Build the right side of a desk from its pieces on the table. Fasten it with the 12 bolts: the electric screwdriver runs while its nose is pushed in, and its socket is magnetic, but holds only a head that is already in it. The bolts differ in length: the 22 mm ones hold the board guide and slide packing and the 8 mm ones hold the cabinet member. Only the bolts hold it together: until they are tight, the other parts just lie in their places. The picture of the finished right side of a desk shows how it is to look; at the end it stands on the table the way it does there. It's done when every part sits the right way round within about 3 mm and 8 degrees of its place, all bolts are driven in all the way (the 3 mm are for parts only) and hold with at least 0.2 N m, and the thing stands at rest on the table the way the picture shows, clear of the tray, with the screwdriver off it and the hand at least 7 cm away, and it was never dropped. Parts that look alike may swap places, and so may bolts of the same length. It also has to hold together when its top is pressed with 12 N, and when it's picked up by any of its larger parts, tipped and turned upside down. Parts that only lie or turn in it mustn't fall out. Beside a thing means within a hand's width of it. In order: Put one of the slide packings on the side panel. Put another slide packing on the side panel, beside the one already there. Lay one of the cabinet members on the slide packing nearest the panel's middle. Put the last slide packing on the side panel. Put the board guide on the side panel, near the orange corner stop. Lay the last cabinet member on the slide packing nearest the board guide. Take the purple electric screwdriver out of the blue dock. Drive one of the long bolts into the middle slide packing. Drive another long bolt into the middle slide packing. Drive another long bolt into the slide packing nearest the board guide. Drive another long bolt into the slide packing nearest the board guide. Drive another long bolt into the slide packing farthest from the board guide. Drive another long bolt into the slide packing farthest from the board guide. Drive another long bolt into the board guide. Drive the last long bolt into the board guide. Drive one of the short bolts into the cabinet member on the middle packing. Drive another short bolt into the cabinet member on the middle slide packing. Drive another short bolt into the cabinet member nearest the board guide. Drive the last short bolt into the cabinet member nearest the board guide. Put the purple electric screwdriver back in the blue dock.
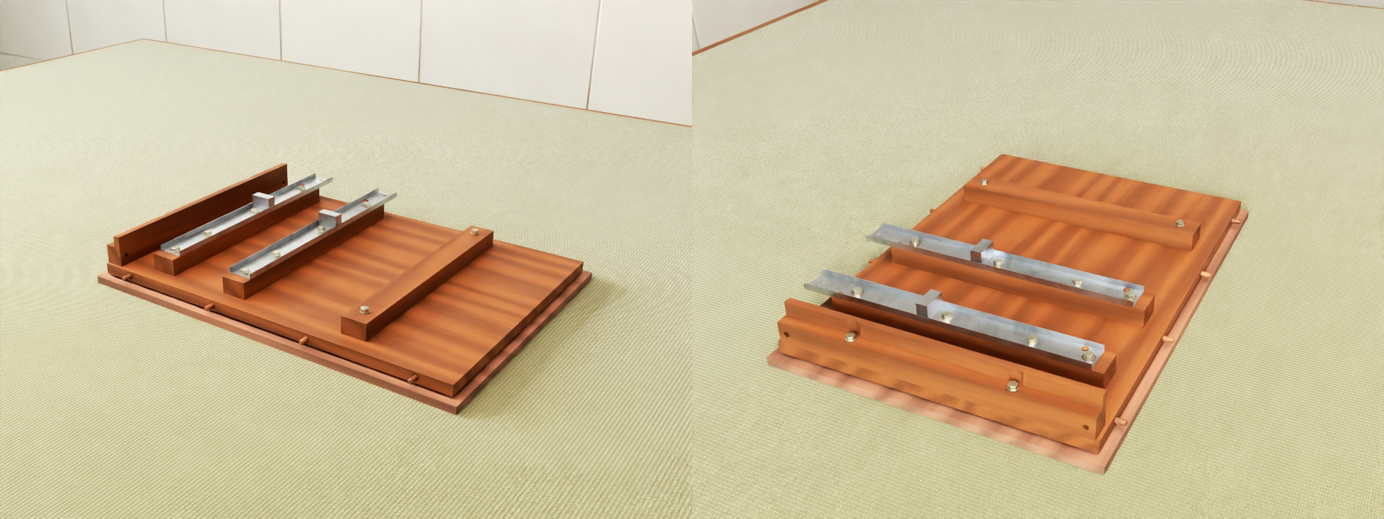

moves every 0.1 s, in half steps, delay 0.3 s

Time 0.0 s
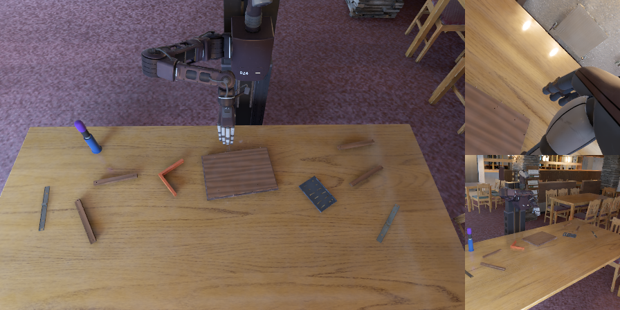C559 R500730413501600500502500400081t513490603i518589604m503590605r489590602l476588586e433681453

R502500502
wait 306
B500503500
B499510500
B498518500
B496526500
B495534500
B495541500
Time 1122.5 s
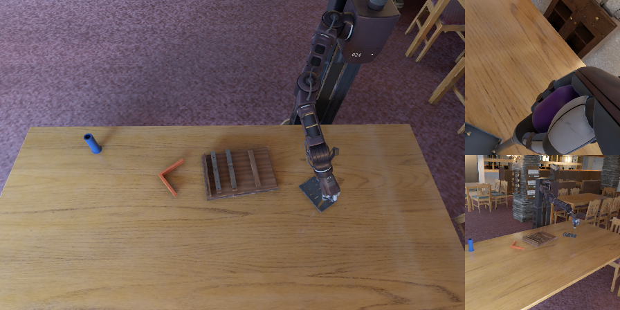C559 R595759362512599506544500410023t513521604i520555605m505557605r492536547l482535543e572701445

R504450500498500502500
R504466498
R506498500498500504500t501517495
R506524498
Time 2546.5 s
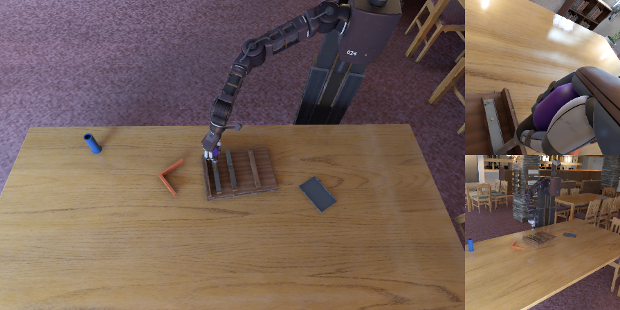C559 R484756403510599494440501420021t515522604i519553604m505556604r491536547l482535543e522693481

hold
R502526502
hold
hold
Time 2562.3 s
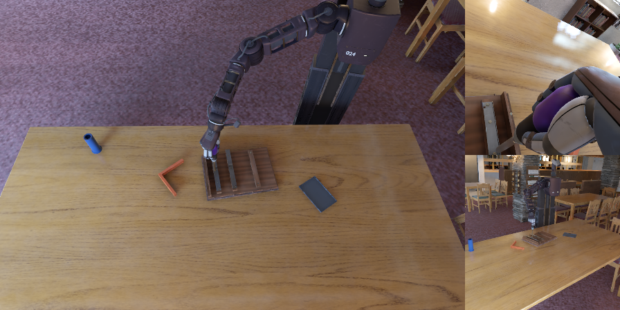C559 R483753402510599495445501417022t513521604i519555604m505557604r491536547l482535543e521691483

hold
hold
hold
hold
hold
hold
hold
hold
Rt501516495m500491496
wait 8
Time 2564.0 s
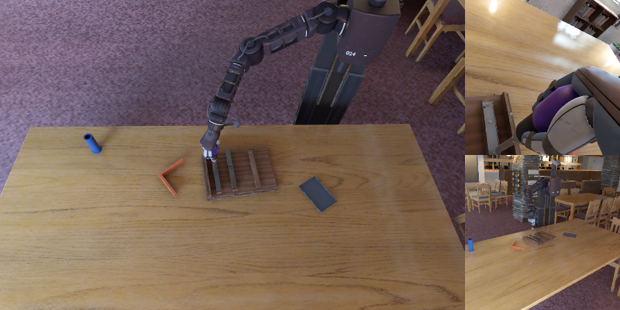C559 R483753402510599495445501417023t514521604i519556605m505557604r491536547l482535543e521691483

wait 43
Ri499497500
hold
hold
R504488504i500496499
R504476504
R502454504
R502434504
R504414504
R504402502
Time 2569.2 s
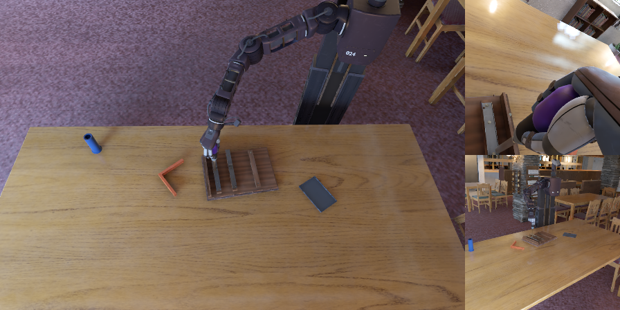C559 R483748402509599495445501417022t514521604i520555605m505557604r491536547l482535543e520689484

R504404502
R504414502
R504438498502500500500e496474500
R504458498
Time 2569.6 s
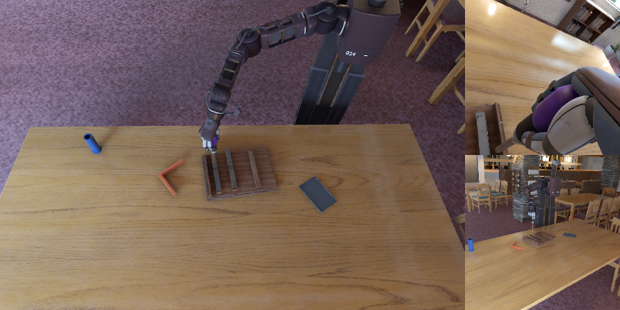C559 R483732403509599494445501417022t514521604i520555605m505557604r491536547l482535543e518683487

R502476500
hold
hold
R504498502
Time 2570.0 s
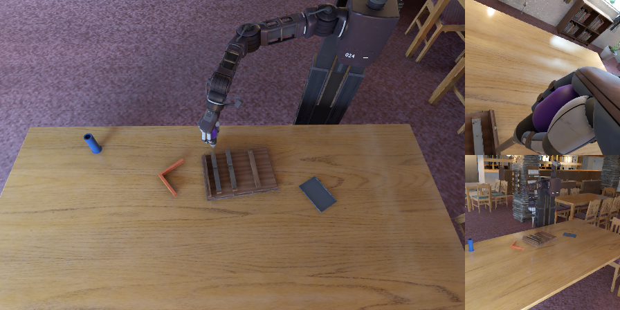C559 R484723402509599495445501417022t514521604i520555605m505557604r491536547l482535543e517679487

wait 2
B500498500
B499494500
B499489500
B499484500
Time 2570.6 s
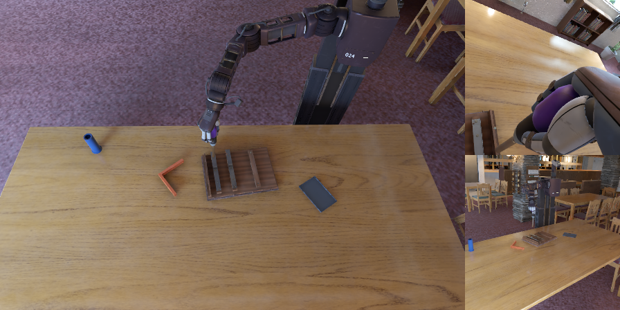C559 R484723402509599495445501417022t514521604i520555605m505557604r491536547l482535543e517679487

B498480500
B498475500
B497470500
B497465500
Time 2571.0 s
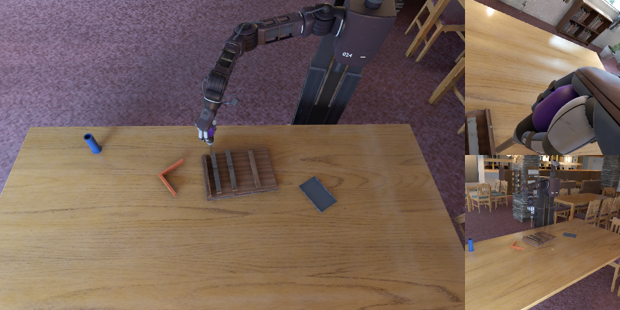C559 R479723404509599495445501417022t514521604i520555605m505557604r491536547l482535543e511679489

B496462500
B496458500
B496454500
B496451500
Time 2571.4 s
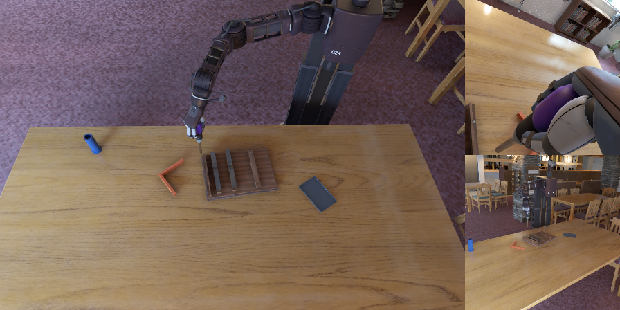C559 R466723408509599495445501417022t514521604i520555605m505557604r491536547l482535543e498679493

B496448500
Ri499496499 B495445500
B495442500
B495442500
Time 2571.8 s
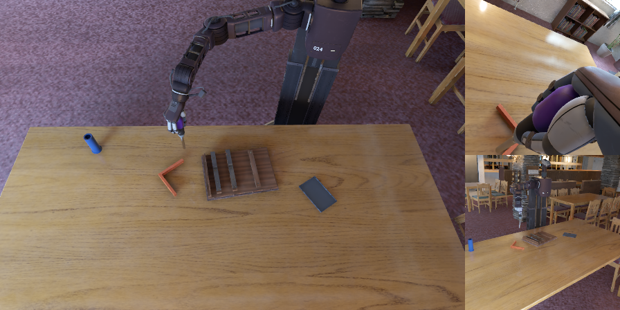C559 R447723414509599495445501417022t514521604i520555605m505557604r491536547l482535543e478679500

B495439500
B494438500
B494437500
B494437500
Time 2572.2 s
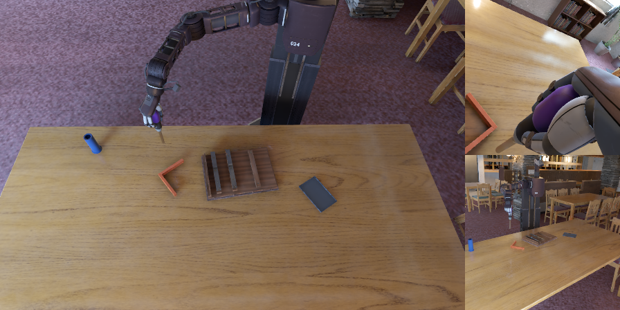C559 R424723421510599495445501417022t514521604i519555605m505557604r491536547l482535543e455679507

B495438500
B495439500
B495438500
B494440500
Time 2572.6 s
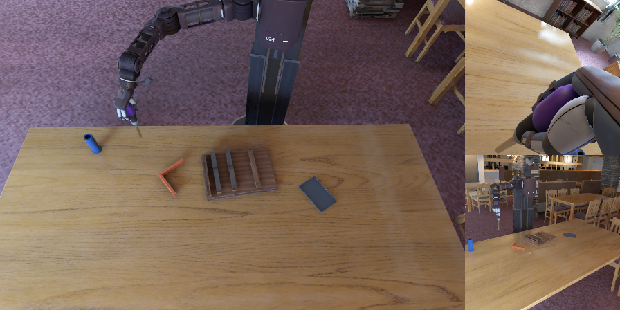C559 R398723429510599495445501417022t514521604i519555605m505557604r491536547l482535543e429679515

B495442500
B495444500
B495446501
B495449501
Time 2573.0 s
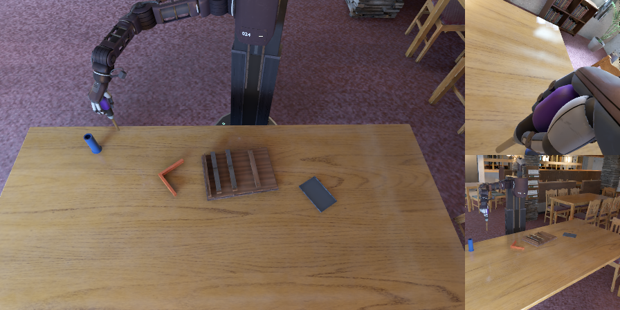C559 R370723438510599495445501417022t514521604i519555605m505557604r491536547l482535543e405679523

B496452500
B496455500
B496459500
B497463500
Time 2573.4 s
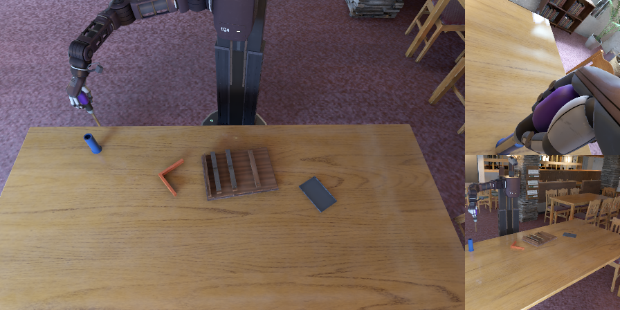C559 R352723443510599495445501417022t514521604i519555605m505557604r491536547l482535543e384679529

B497467500
B497472500
B498476500
B499481500
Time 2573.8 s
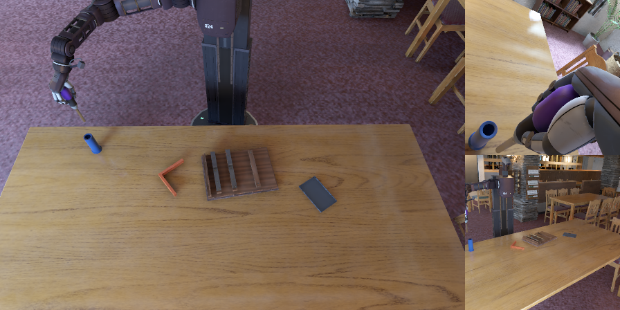C559 R336723448510599495445501417022t514521604i519555605m505557604r491536547l482535543e368679534

B499486500
B499491500
hold
hold
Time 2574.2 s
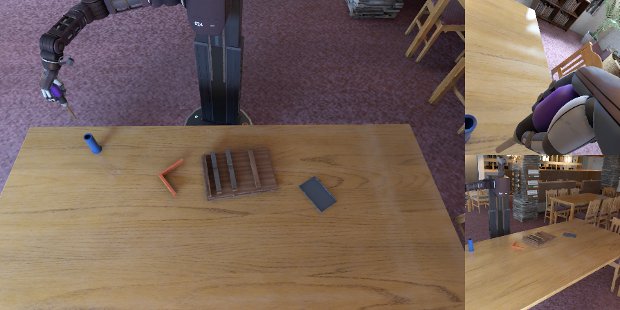C559 R326723451510599495445501417022t514521604i519555605m505557604r491536547l482535543e360679536

hold
hold
hold
hold
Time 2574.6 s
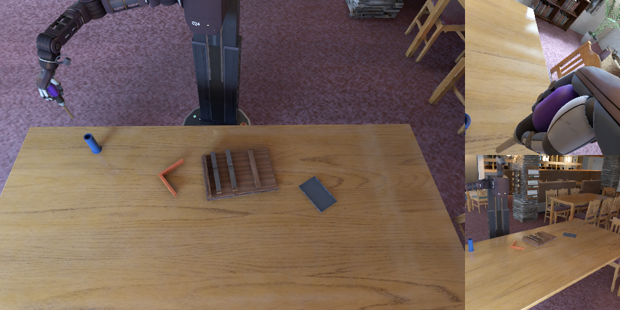C559 R325723452509599495445501417022t514521604i519555605m505557604r491536547l482535543e359679537

hold
hold
hold
hold
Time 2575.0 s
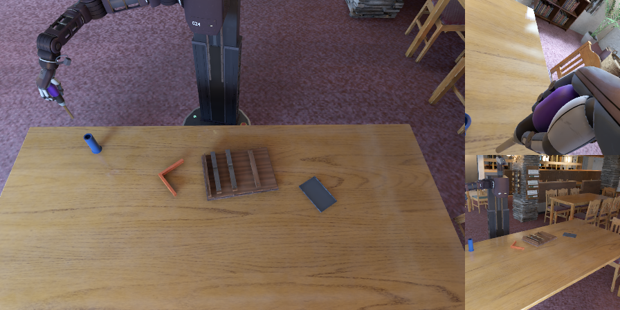C559 R325723452510599495445501417022t514521604i519555605m505557604r491536547l482535543e359679537

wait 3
R504490502
R504482502e500488500
R504480502
hold
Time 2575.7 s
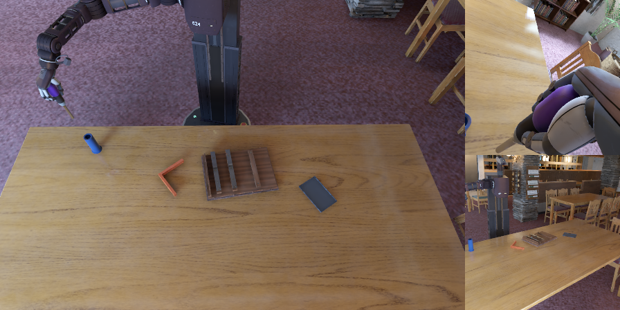C559 R325723452510599495445501417022t514521604i519555605m505557604r491536547l482535543e359679537

hold
R502496502
hold
hold
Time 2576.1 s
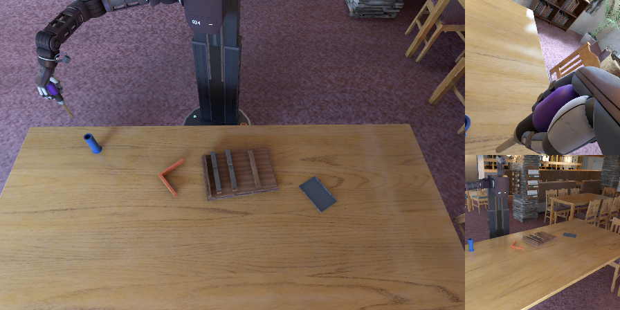C559 R326721452509599495445501417022t514521604i519555605m505557604r491536547l482535543e359677537

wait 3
R506498498
R510500492
R520504480500502500500
R528510468
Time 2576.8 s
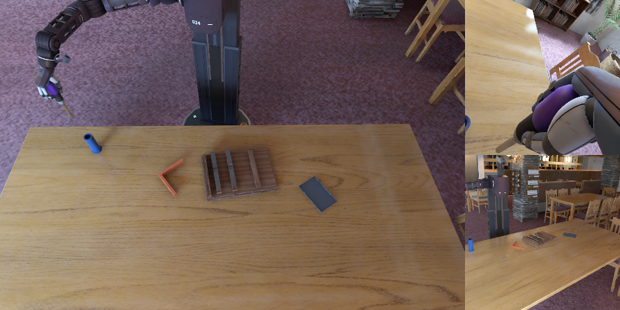C559 R325721451510599495445501417022t514521604i519555605m505557604r491536547l482535543e359677537

R537514457498504500500
R543518449498504500500
R541518453496504500500
R535514457498504500500
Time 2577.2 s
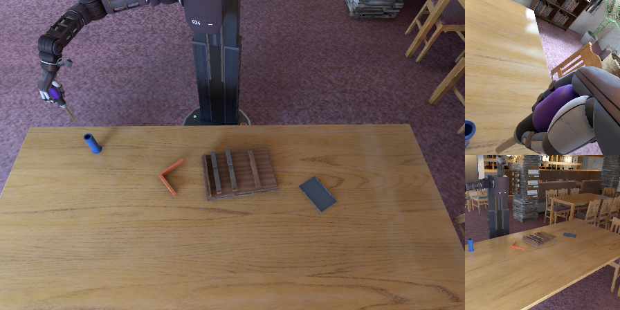C559 R330723446510599495444501417022t514521604i519555605m505557604r491536547l482535543e361679532

R526508470
R518504480
R510500492
R506498500498500500500
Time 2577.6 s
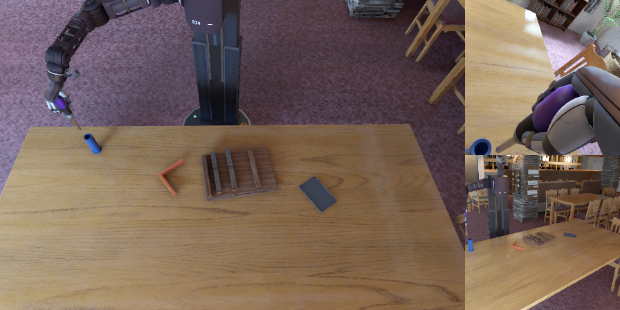C559 R336727437510599494442501419022t514521604i519555605m505557604r491536547l482535543e364681525

hold
hold
hold
hold
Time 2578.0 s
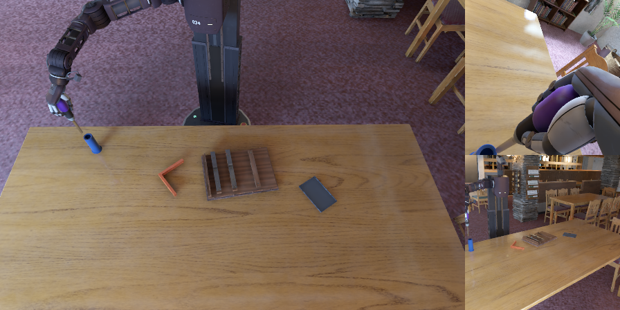C559 R337728436510599493442500419022t514521604i519555605m505557604r491536547l482535543e364681524

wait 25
R506500504t500516496
R510506504e500496500
R514514504
R518520504
R516522502502502500500t500516495
